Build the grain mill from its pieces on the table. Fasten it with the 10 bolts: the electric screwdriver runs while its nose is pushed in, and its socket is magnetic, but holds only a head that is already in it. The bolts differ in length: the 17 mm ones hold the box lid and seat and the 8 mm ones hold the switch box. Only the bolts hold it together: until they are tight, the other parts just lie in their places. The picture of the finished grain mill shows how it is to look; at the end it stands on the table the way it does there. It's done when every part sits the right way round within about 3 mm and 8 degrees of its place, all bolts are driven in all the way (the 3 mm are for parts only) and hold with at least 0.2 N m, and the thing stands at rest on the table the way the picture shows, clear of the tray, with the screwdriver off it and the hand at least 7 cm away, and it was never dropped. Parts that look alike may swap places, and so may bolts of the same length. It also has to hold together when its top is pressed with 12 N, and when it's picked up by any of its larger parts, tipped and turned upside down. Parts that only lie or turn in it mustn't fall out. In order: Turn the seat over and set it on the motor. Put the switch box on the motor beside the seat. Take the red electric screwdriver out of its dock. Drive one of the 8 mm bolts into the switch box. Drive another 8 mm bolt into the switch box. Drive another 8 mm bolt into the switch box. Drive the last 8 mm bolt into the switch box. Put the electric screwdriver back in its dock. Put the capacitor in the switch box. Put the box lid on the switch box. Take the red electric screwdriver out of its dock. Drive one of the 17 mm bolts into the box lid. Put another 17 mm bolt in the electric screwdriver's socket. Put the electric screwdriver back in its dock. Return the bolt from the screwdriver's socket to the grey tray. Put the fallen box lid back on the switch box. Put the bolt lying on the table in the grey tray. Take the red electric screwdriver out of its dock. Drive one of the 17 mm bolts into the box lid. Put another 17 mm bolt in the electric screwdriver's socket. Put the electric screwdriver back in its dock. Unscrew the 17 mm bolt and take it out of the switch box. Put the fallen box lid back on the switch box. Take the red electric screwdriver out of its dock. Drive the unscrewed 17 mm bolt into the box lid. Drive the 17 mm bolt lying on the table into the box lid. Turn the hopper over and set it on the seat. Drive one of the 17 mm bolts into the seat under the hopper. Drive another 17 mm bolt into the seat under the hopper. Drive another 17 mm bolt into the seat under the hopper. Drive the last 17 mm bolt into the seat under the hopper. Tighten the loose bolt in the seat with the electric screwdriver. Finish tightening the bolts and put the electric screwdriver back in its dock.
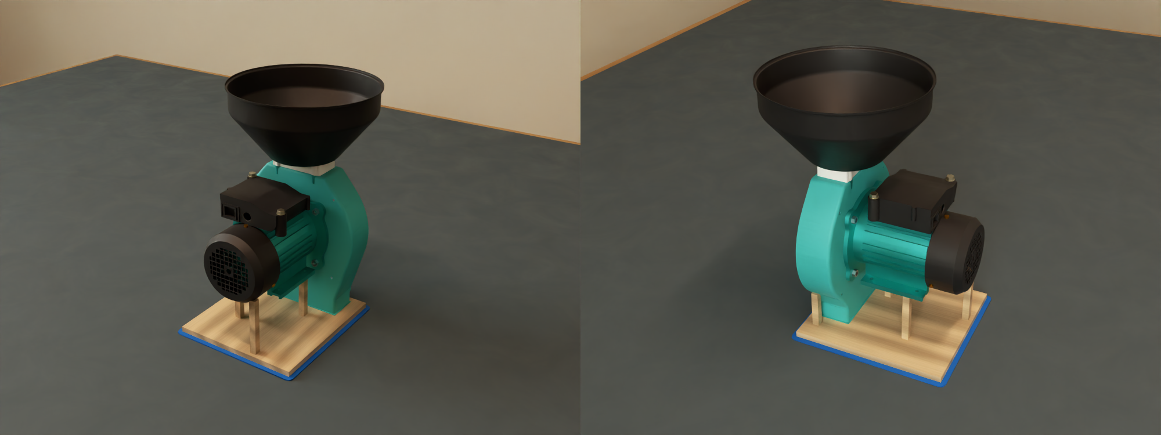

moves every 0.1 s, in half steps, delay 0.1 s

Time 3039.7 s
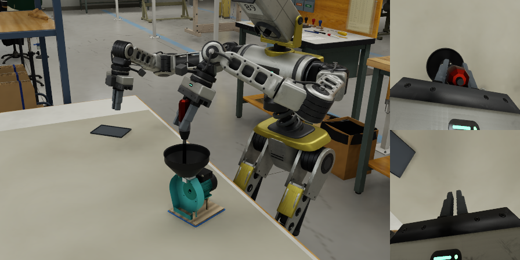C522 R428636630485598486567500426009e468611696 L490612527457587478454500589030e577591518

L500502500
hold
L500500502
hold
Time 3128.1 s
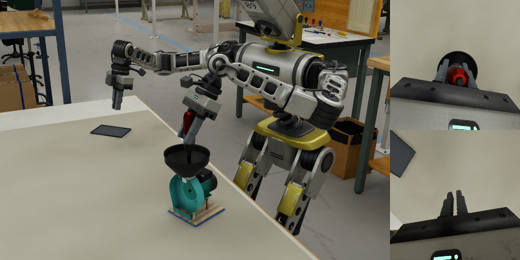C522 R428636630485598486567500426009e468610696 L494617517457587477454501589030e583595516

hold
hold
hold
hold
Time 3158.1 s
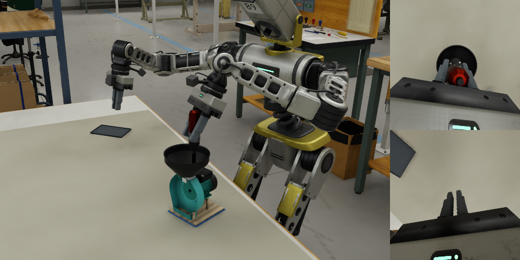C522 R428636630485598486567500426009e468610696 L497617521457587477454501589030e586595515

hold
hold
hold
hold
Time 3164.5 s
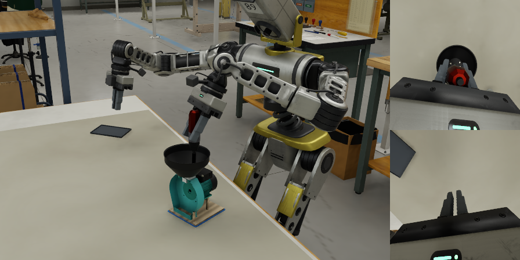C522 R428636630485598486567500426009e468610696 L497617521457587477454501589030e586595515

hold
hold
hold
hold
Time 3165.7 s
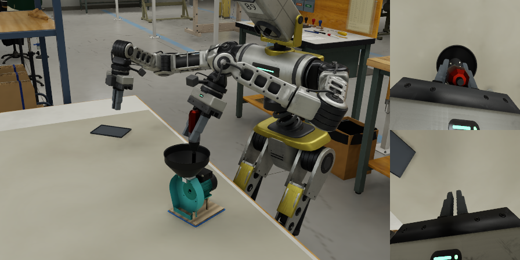C522 R428636630485598486567500426009e468610696 L497617521457587477454501589030e586595515

hold
hold
hold
hold
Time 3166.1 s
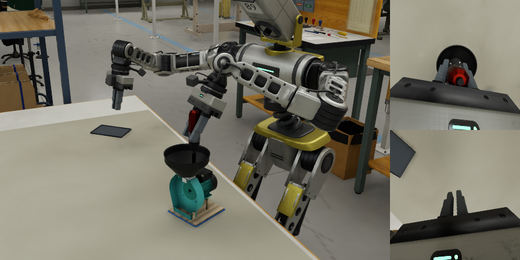C522 R428636630485598486567500426009e468610696 L497617521457587477454501589030e586595515

hold
hold
hold
hold
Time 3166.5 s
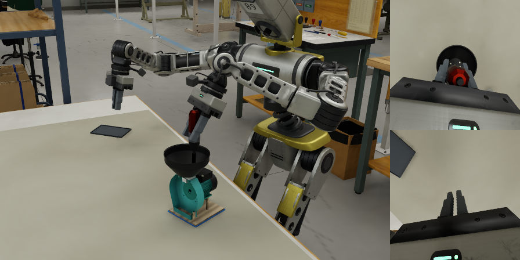C522 R428636630485598486567500426009e468610696 L497617521457587477454501589030e586595515

hold
hold
hold
hold
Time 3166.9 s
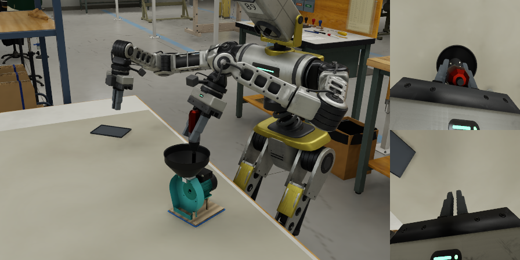C522 R428636630485598486567500426009e468610696 L497617521457587477454501589030e586595515

hold
hold
hold
hold
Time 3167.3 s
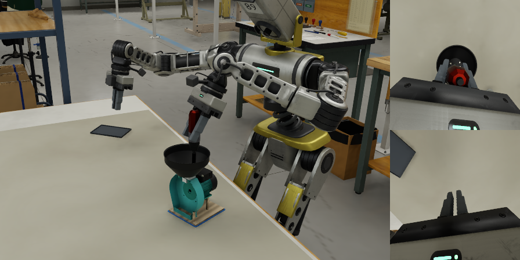C522 R428636630485598486567500426009e468610696 L497617521457587477454501589030e586595515

hold
hold
hold
hold
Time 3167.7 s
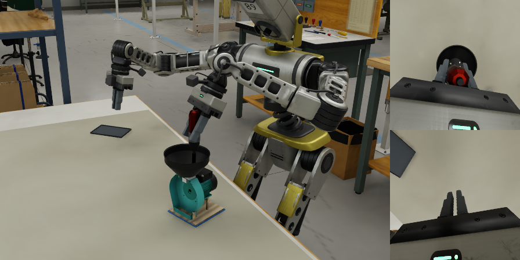C522 R428636630485598486567500426009e468610696 L497617521457587477454501589030e586595515

L500510500
L500506500
L500500500
L500494500
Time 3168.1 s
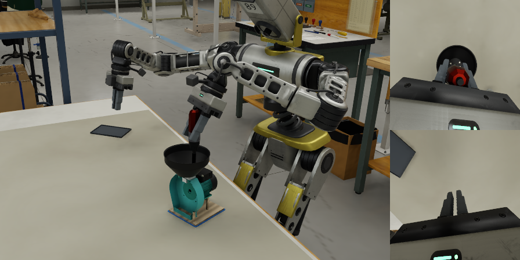C522 R428636630485598486567500426009e468610696 L497617521457587477454501589030e586595515

L500482500
L500464500e494476503
Re500494502 L500448500
L500444500
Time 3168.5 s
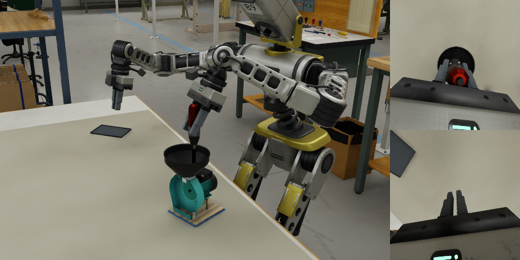C522 R428636630485598486567500426009e468611696 L497612521457587477454501589030e585593515

L500444500
L500450502
L500460500
L500474500
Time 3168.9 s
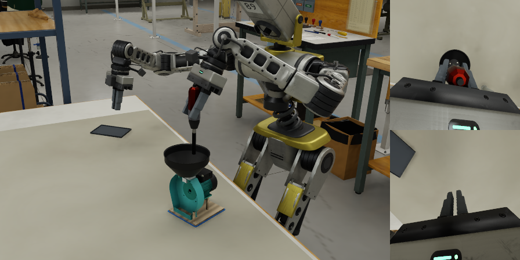C522 R428636630485598486567500426009e468610696 L497599521457587477454501589030e582585517

L500486500
hold
hold
hold
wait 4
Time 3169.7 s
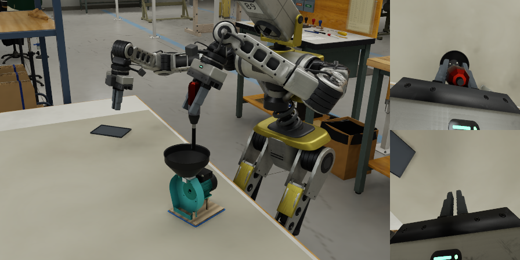C522 R428636630485598486567500426009e468610696 L497598521457587477454501589030e582584517

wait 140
L500496504500502500500
L499490512500506500500
L497484529500510498500
L496476549500516496500
L492470567502524496500
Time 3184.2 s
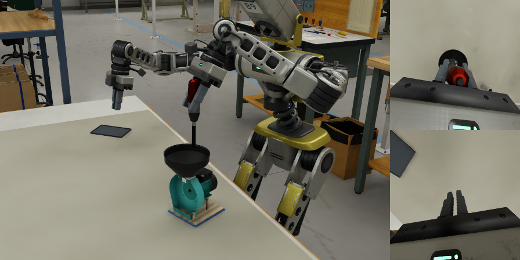C522 R428636630485598486567500426009e468610696 L496596525457588480459501591030e580582518

L490474584502530496500
L491484594502534496500
L490498600502536496500
L490510600502536498500
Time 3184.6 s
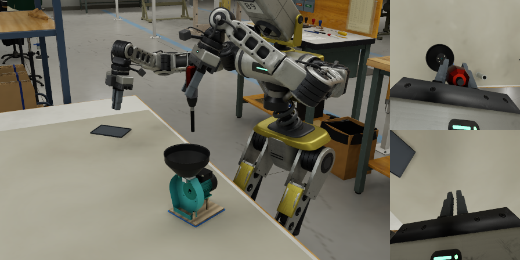C522 R428636630485598486567500426009e468610696 L495591541456589489478501598030e574580521

L489522598502536498500
L491528598502536500500e472512517
L491534596502536500500
L493536591500534500500
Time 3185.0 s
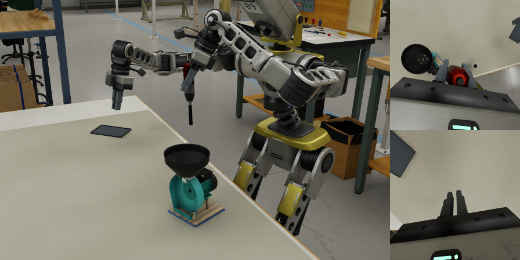C522 R428636630485598486567500426009e468610696 L492597566456590504510500600030e565583527

L492542590500534502500
L492550586502532504500
L493556579502528504500
L495562573502526504500
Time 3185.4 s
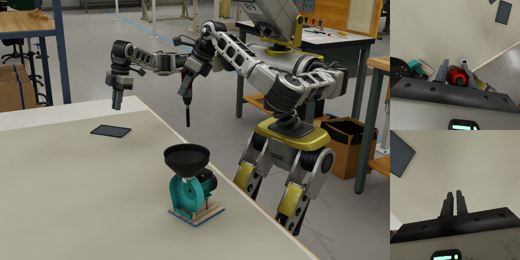C522 R428636630485598486567500426009e468610696 L491606584457589514532500595030e560588530

L496568565502524504500
L494570555500522504500
L495568541500516502500
L497564525500510502500
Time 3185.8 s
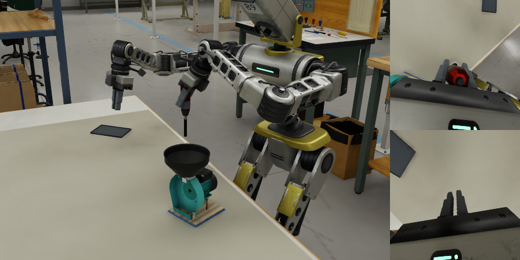C522 R428636630485598486567500426009e468610696 L489623600458588524550501586030e555600535

L501560512
L502560504e510528497
L502560500
L502558500
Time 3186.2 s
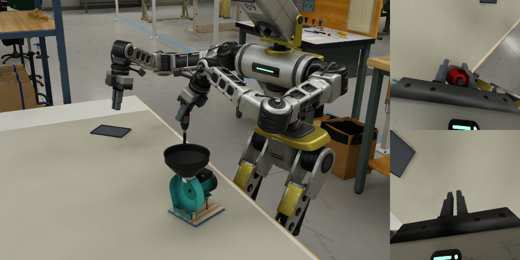C522 R428636630485598486567500426009e468610696 L489635602458587525553501585030e556606535

L500554500
L500546498
L502532498
L502520500
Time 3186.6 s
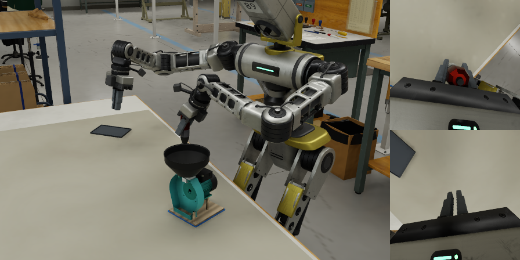C522 R428636630485598486567500426009e468610696 L489649602459587525553501585030e559614535

L500510502
L500506500
hold
hold
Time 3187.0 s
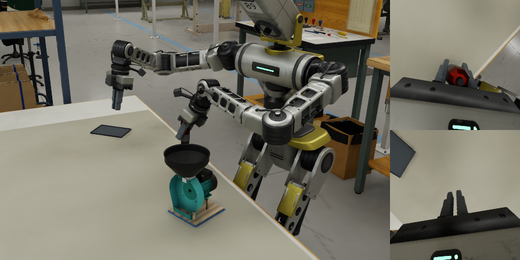C522 R428636630485598486567500426009e468610696 L489651602458587525553500585030e559615535

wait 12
L500500498500500500526
hold
hold
hold
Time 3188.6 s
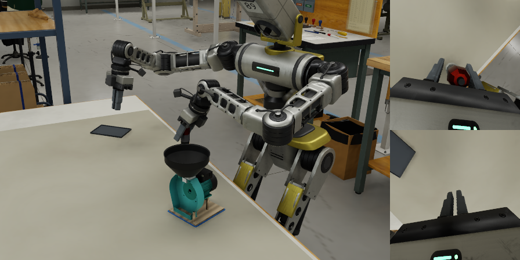C522 R428636630485598486567500426009e468610696 L489651602458587526553500585056e559615535

L502498500
L506490499
L511478495
L517464490
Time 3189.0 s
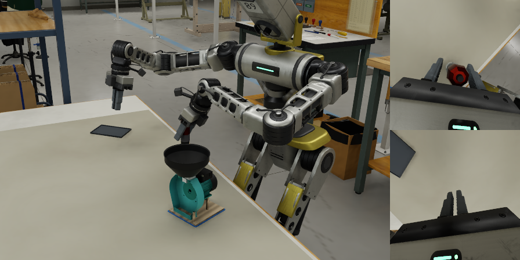C522 R428636630485598486567500426009e468610696 L490649602458587525553500585056e560614534

L523454487
L525452487
L521456487
L515468492
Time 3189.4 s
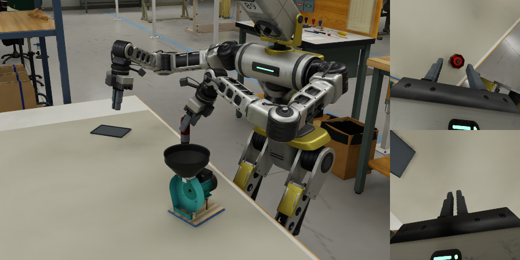C522 R428636630485598486567500426009e468610696 L495638599458587526553500585056e562609530

L507482495
L502492498
hold
hold
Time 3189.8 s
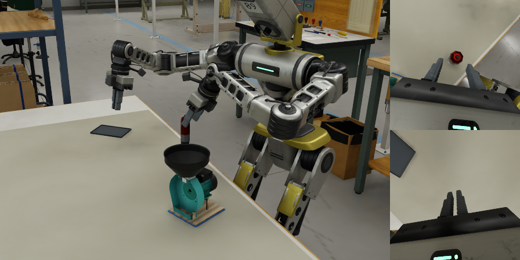C522 R428636630485598486567500426009e468610696 L496636598458587525553500585056e562608530

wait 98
L505500493
L512500486
L525500471
L535500456e548496466
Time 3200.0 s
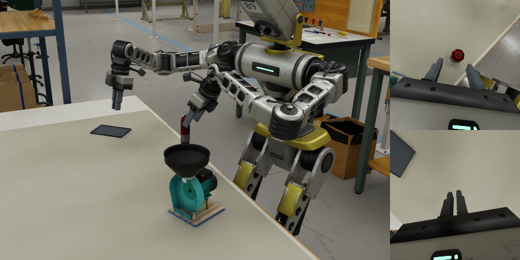C522 R428636630485598486567500426009e468610696 L498636596458587526553500585056e566608527

L546500442
L553500433
L558500427
L560500424
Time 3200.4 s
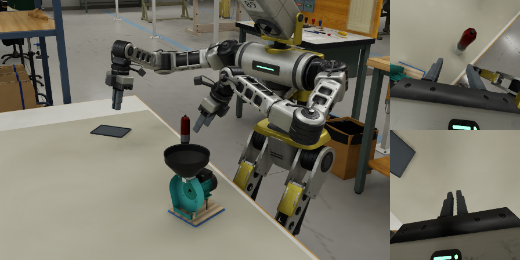C522 R428636630485598486567500426009e468609697 L509636582458587526553501585056e583608518

L558500427
L558498429
L558498429
L558500429
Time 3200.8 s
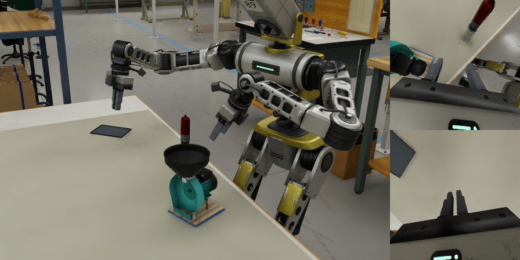C522 R428636630485598486567500426009e468609697 L522635566458587526553501585056e605607513

L558502429
L558500427
L558500427
L558500427
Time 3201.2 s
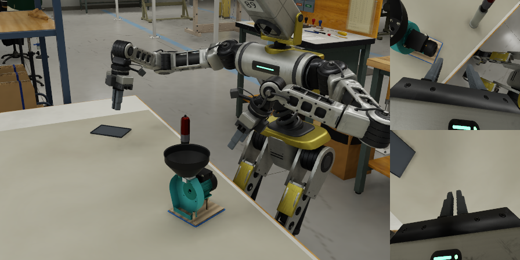C522 R428636630485598486567500426009e468609697 L535635549458587526553501585056e627604514

L556500427
L556502427
L556502425
L558500427
